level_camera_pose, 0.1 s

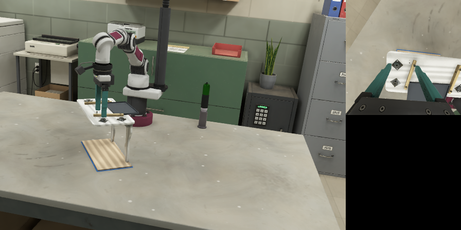R -222 444 1303, 0 100 1, -44 -1 90, 67. Camera 669, 3 32 95, 100 -9 0
R445611576500600501456499590067

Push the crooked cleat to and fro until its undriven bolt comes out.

R445611576500600501456499590080
